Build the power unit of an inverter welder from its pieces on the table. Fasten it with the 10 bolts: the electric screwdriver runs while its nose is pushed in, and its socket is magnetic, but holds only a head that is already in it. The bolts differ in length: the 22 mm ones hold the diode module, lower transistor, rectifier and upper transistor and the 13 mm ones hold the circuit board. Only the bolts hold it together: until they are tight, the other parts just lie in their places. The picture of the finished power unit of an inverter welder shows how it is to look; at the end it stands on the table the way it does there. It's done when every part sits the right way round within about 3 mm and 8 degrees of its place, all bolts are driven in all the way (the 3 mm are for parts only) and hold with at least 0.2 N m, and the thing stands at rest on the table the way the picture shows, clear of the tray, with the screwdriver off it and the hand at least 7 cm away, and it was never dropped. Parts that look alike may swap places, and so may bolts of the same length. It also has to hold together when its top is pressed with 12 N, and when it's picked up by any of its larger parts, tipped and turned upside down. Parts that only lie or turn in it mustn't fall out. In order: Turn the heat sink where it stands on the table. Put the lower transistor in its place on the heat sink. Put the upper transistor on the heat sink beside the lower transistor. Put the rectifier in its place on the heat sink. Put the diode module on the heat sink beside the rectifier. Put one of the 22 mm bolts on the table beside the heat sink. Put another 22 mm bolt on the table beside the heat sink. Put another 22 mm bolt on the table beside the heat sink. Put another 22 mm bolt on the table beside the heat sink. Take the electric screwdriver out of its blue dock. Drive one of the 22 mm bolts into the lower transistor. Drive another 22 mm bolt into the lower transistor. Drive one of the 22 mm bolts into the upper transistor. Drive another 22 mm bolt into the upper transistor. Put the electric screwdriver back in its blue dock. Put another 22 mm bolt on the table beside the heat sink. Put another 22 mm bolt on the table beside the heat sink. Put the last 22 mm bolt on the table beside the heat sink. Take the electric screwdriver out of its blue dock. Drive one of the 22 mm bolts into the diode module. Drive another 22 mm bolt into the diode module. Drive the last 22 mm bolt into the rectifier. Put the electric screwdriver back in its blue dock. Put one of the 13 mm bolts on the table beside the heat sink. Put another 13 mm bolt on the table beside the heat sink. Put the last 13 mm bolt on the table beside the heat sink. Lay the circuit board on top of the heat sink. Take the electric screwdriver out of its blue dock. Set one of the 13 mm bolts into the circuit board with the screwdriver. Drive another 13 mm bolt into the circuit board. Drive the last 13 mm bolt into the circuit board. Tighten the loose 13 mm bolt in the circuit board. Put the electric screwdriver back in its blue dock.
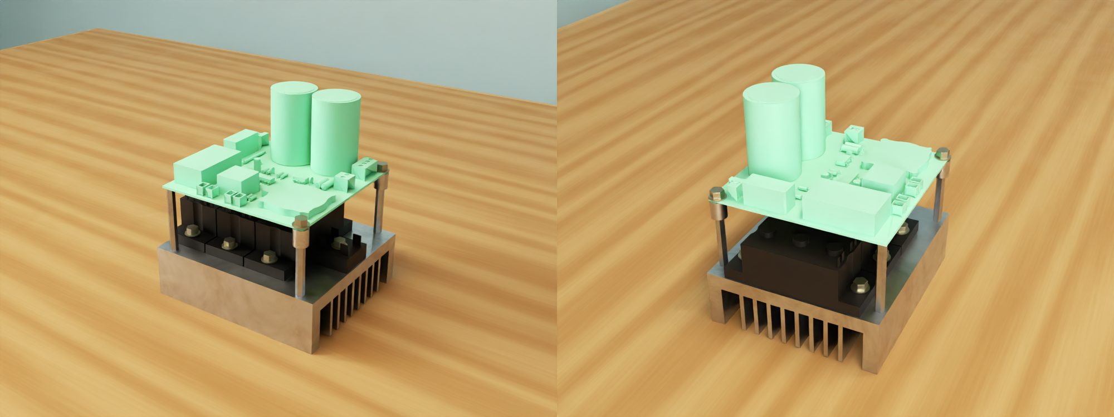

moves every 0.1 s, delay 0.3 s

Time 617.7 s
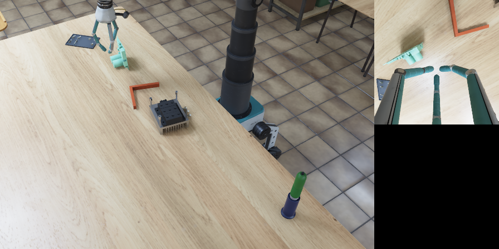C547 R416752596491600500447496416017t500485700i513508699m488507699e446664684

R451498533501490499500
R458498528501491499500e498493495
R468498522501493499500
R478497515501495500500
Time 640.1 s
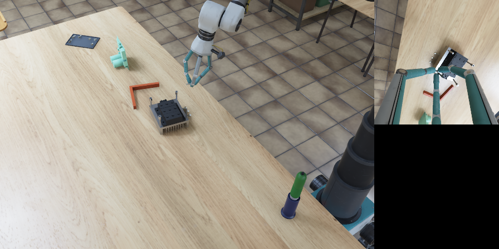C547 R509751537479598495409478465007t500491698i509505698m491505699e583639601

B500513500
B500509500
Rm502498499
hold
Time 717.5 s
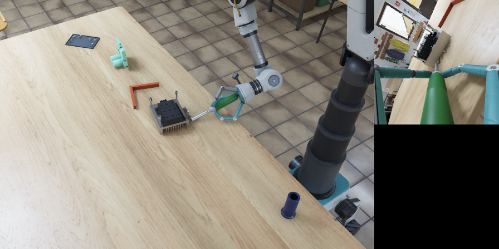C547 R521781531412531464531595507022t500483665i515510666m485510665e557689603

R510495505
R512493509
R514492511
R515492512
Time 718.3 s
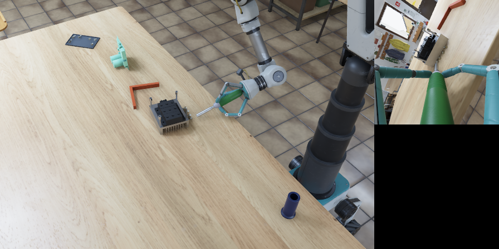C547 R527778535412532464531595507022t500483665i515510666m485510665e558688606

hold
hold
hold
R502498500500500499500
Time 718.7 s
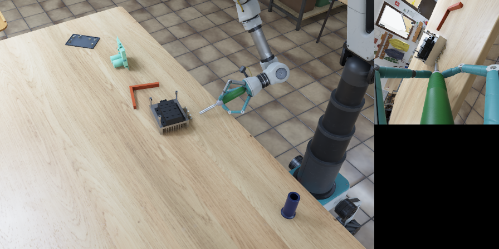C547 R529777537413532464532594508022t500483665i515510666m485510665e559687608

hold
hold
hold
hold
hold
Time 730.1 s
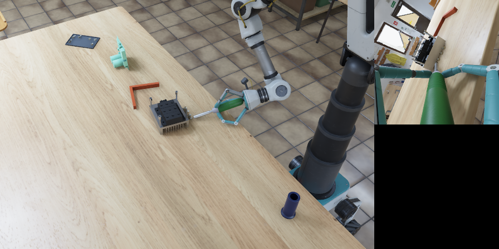C547 R524781531406528482528596501022t500483665i515510666m485510665e561698597

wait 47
Rm521488486
hold
hold
hold
hold
hold
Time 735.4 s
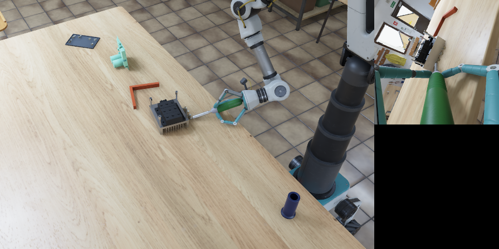C547 R523781531406528482529596501022t500483665i515510666m485510665e561698596

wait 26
R500498499
R499498499
R498498499
R497499499
R497499499
R497500499
R498500499
R498500499
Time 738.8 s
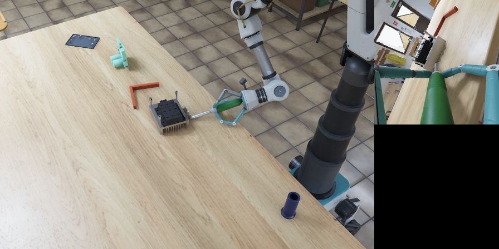C547 R522781531406528482529596501022t500483665i515510666m485510665e560698596

hold
hold
hold
hold
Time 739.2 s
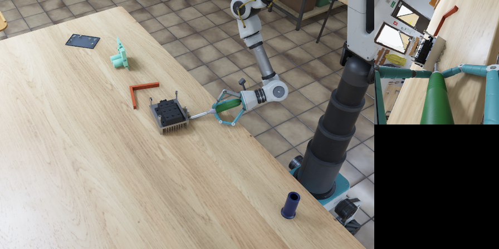C547 R522781531406528482528596501022t500483665i515510665m485510665e560698596

hold
hold
Ri477487483
hold
hold
Rm521488487
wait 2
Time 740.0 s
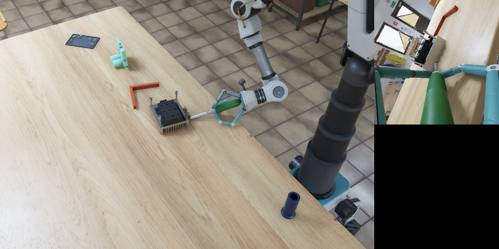C547 R522782531406528482528596501022t500483665i515510665m485510665e560698596

hold
hold
R498499499
R497500498
R496500498
R496500498
hold
R496499499i477488483
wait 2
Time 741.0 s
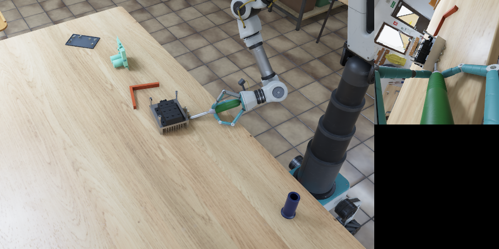C547 R521782530406528482528596501022t500483665i515509665m486510665e560698596

R497499499
hold
R497498498
hold
hold
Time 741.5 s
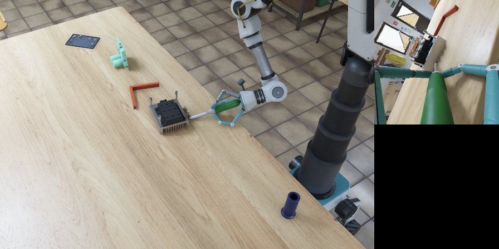C547 R521782530406528482528596501022t500483665i515509665m485510665e560698596

hold
hold
hold
hold
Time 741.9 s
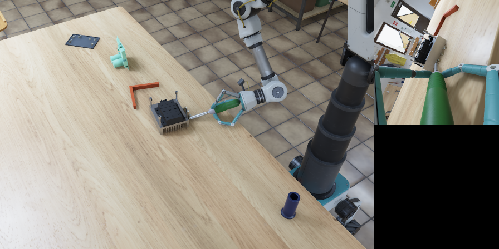C547 R521782530406528482529596501022t500483665i515510665m486510665e560698596

R497499500
hold
hold
hold
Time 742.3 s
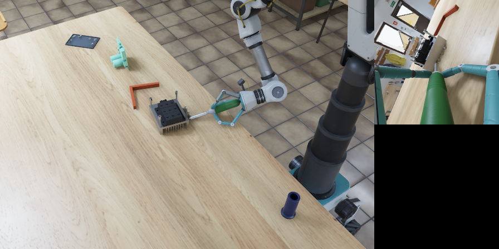C547 R521782530406528482529596501022t500483665i515510665m485510665e560698596

R497498500
R498497500
R500496500
R503495501
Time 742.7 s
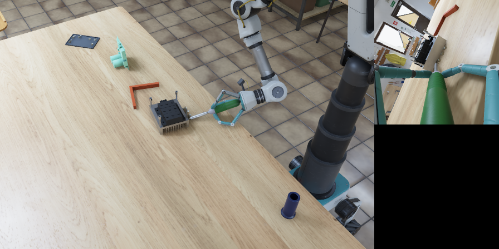C547 R521782530406528482529596501022t500483665i515510665m485510665e560698596

R506494501
R511493503500499500500t500515492
R516491506500498499500
R517491511500493498500
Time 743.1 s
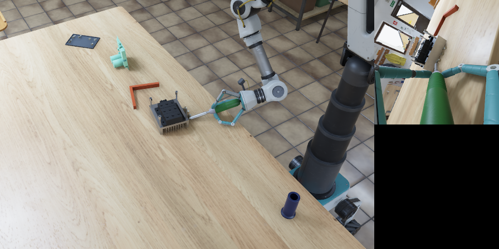C547 R521781530406528482529596501022t500483665i515510666m485510665e560697596

R516492516501488497500
R514493519501485496500
R512494519501486496500
R509495514501489497500
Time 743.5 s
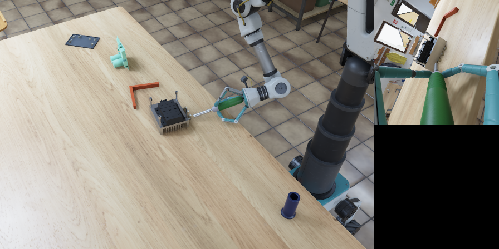C547 R525779532407529479529596502022t500483665i515510666m485510666e560696599

hold
hold
hold
R501498500500500500500
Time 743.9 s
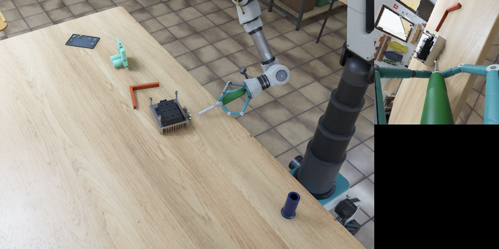C547 R529778537412533465533594507022t500483665i515510666m485510666e559688607

hold
hold
hold
hold
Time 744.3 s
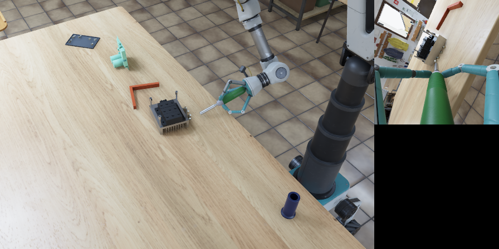C547 R530778537413533463533594508022t500483665i515510666m485510666e559686608

hold
hold
hold
hold
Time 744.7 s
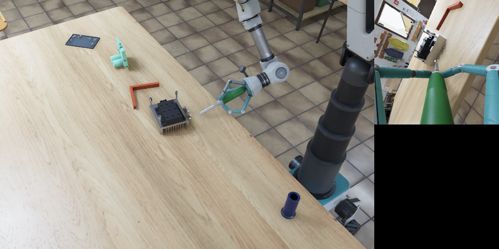C547 R529778537413533463533594508022t500483665i515510666m485510666e559687608

hold
hold
hold
hold
hold
hold
hold
hold
hold
hold
hold
hold
hold
hold
hold
hold
hold
hold
hold
hold
hold
hold
hold
hold
hold
hold
hold
hold
hold
hold
hold
hold
hold
hold
hold
hold
hold
hold
hold
hold
hold
hold
hold
hold
hold
hold
hold
hold
hold
hold
hold
hold
hold
hold
hold
hold
hold
hold
hold
hold
hold
hold
hold
hold
hold
hold
hold
hold
hold
hold
hold
hold
hold
hold
hold
hold
hold
hold
hold
hold
hold
hold
hold
hold
hold
hold
hold
hold
hold
hold
hold
hold
hold
hold
hold
hold
hold
hold
hold
hold
hold
hold
Rm521487486
hold
hold
hold
hold
hold
hold
hold
hold
hold
hold
hold
hold
hold
hold
hold
hold
hold
hold
Ri478487483
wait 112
Ri478487484
hold
hold
hold
hold
hold
hold
hold
hold
hold
hold
hold
hold
hold
hold
hold
hold
hold
hold
hold
hold
hold
hold
hold
hold
hold
hold
hold
hold
hold
hold
hold
hold
hold
hold
hold
hold
hold
hold
hold
hold
hold
hold
hold
hold
hold
hold
hold
hold
hold
hold
hold
hold
hold
hold
hold
hold
hold
hold
hold
hold
hold
hold
hold
hold
hold
hold
hold
hold
hold
hold
hold
hold
hold
hold
hold
hold
hold
hold
hold
hold
hold
hold
hold
hold
hold
hold
hold
hold
hold
hold
hold
hold
hold
hold
hold
hold
hold
hold
hold
hold
R500498502
R498498507
R495498513e497491505
R493499519
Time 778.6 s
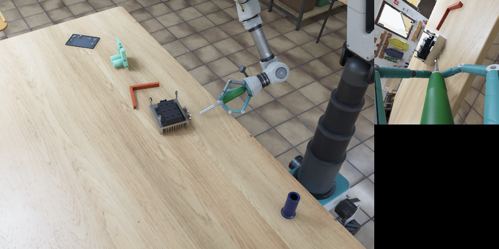C547 R529778537413533463533594508022t500483665i515510666m485510666e559687608

R492498524
R491498527
R491498526
R492499523
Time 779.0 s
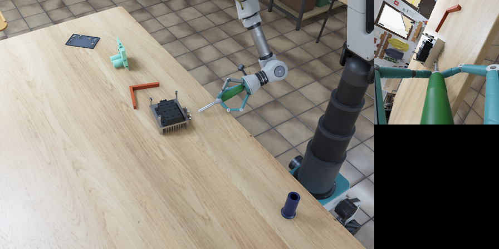C547 R528778541413533463532594508022t500483665i515510666m485510666e558684610

R494499517
R497498511
R499498505
hold
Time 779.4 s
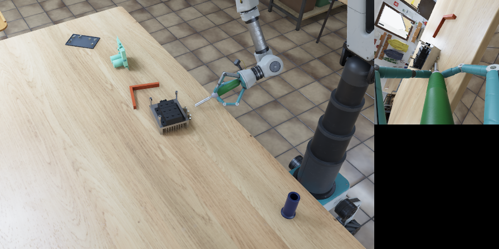C547 R524778549413533463532594508022t500483665i515510666m485510666e559680614

hold
R501498500
hold
hold
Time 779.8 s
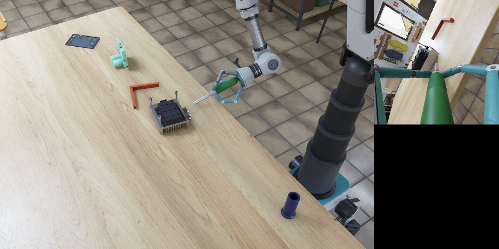C547 R523778552413533463532594508022t500483665i515510666m485510666e559679615

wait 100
R499500500500498500500
R495502501500496501500
R490505503499493502500
R485507504499490503500e501498503
R484507503499490503500
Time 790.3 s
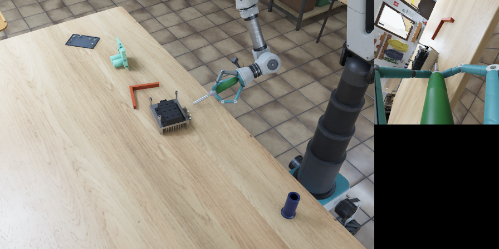C547 R523778552413533462532594508022t500483665i515510666m485510666e559678615

R486505500499493502500
R490503498
R493501496500498500500
hold
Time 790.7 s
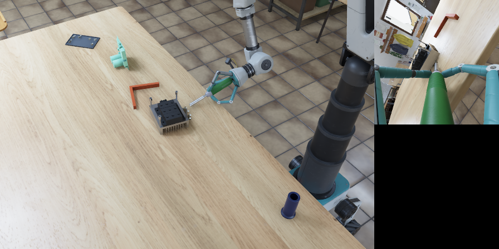C547 R518780553417529453528596510022t500483665i515510666m485510666e559678615

hold
hold
hold
R501498500
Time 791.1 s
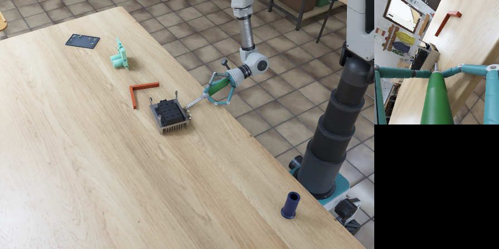C547 R516781552418529451527596510022t500483665i515510666m485510666e559678615

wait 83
R501498499
R500498499
R499498498
R498498498
R498498498
R498498498
R498498498
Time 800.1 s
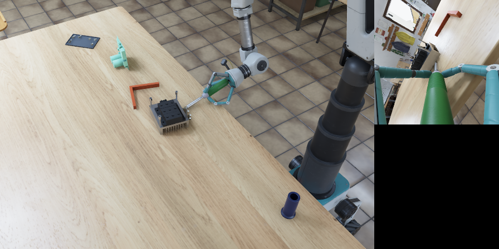C547 R515781551418529451527596510022t500483665i515510666m485510666e558678615

R498499497
R498499498
R499499498
R499499498
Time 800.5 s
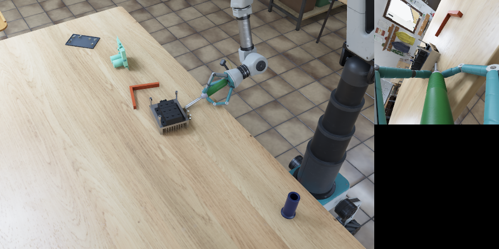C547 R514781551418529451527596510022t500483665i515510666m485510666e558678614

hold
hold
hold
hold
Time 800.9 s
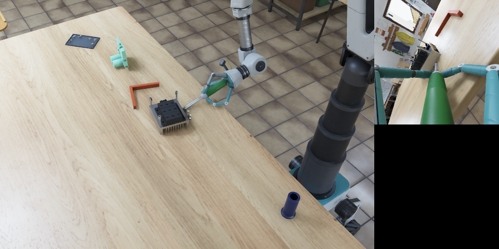C547 R514781551418529451527596510022t500483665i515509665m485509665e558678614

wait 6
R498499498
R497499497
R496500497
R496500497
R496500497
hold
hold
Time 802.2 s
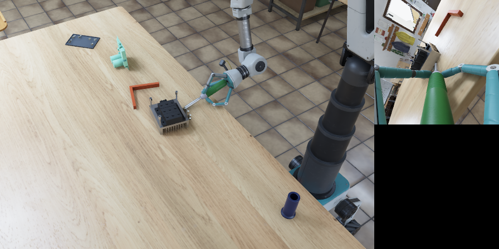C547 R514782550418529451527596510022t500483665i515509665m485509665e558678614

R498499498
hold
R497498497
hold
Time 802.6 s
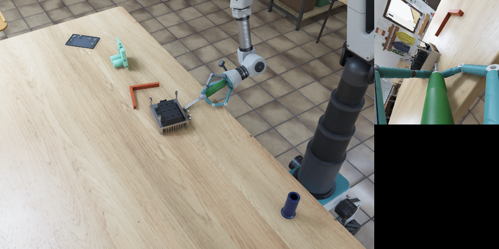C547 R513782550418528451527596510022t500483665i515509665m485509665e558679614

hold
R498498498
hold
hold
hold
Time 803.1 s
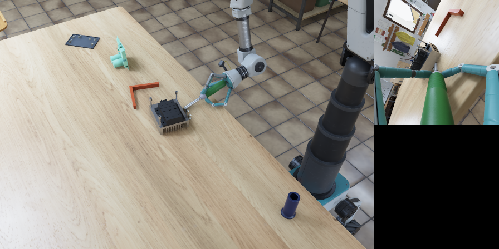C547 R513782550418529451527596510022t500483665i515509665m485509665e558679614

hold
hold
hold
hold
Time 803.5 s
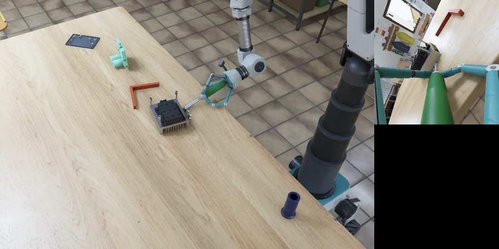C547 R513782550418529451527596510022t500483665i515509665m485509665e558679614

hold
R498498499
R498497499
R500496500
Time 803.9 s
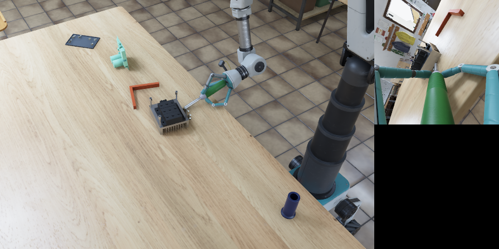C547 R513782550418528451527596510022t500483665i515509665m485509665e558679614

R502495501
R506494503
R512492505501502499500
R521491506501505498500
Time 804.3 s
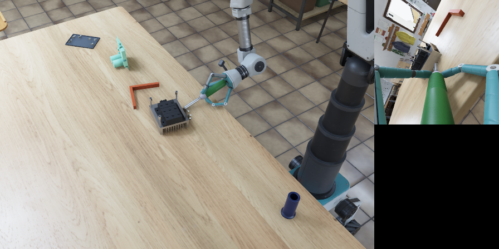C547 R513781550418528451527596510022t500483665i515510665m485509665e558678614

R526490504502508497500
R527490500502510497500
R523492498502511497500
hold
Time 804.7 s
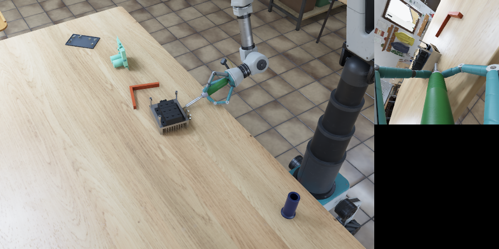C547 R516780551417530453528595510022t500483665i515510666m485510666e559677616

R508497499
hold
hold
hold
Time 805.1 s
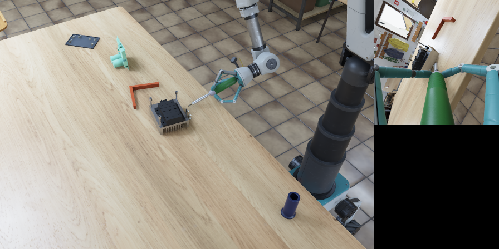C547 R523778552413533463532594509022t500483665i515510666m485509666e560678617

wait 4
R501498500500500499500
hold
hold
hold
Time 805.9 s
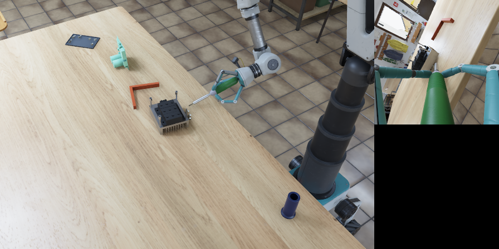C547 R523778552413533464532594508022t500483665i515510666m485509666e561679616

hold
hold
hold
hold
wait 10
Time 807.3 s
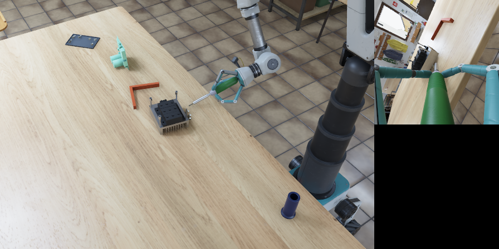C547 R523778552413534464533594508022t500483665i515510666m485509666e561678617

hold
hold
hold
hold
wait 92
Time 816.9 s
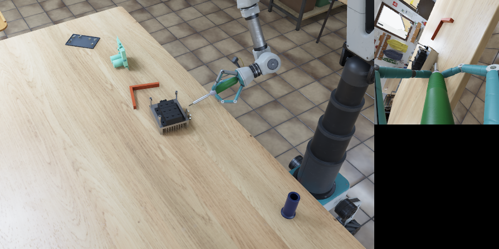C547 R523778552413534464533594508022t500483665i515510666m485509666e561678617

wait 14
R502498499
R502498498
R503498496
R504498494
R505498492
R505498492
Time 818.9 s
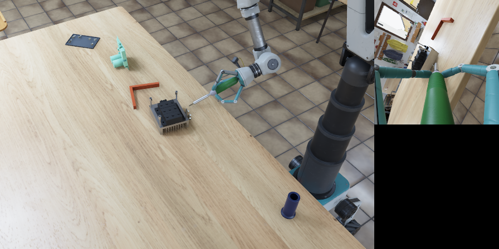C547 R523778552413534464533594508022t500483665i515510666m485509666e561678617

R504498493501500499500
hold
hold
R502498499
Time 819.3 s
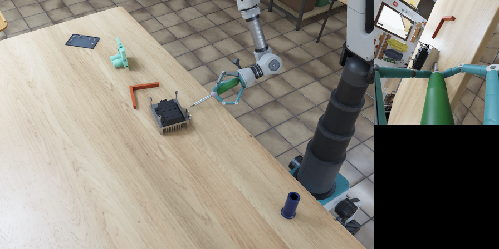C547 R524777550413534464533594508022t500483665i515510666m485509666e561679616

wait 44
Rm520487486
hold
hold
hold
hold
hold
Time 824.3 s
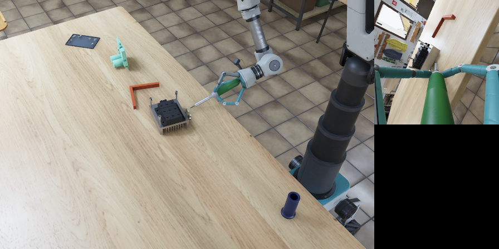C547 R525777549413535464534594509022t500483665i515510666m485509666e560680616

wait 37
Rm521488486
hold
hold
hold
hold
hold
hold
hold
hold
hold
hold
hold
hold
hold
Rt500514492
hold
hold
hold
Rt500515492
hold
hold
hold
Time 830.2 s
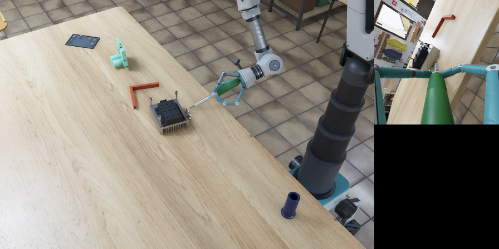C547 R525777549413535464534594509022t500483665i515510666m486510666e560680616

hold
hold
hold
hold
hold
hold
hold
hold
Rm520488486
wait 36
Ri478486483
hold
hold
hold
hold
Ri477487483
hold
hold
hold
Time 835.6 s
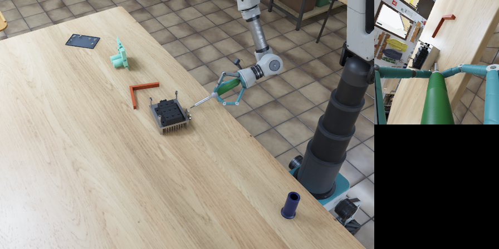C547 R525777549413535464534594509022t500483665i515509666m485510665e560680616

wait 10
R502498498
R503498496
R504498494
R505499492
R505499491
